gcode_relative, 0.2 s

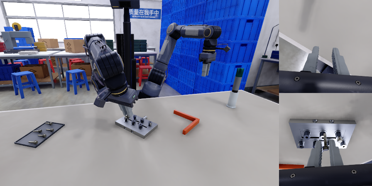R 540 -92 87, -29 27 -92, -69 -72 0, 14. L 332 401 172, 1 0 -100, 50 -86 1, 25. Base. Camera 1046 -164 369, -91 22 -36, 23 97 0

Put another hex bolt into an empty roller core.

T1 G91 G1 X0.6 Y4.2 Z-1.0 A0.3 B0.3 C-0.9 S0.0
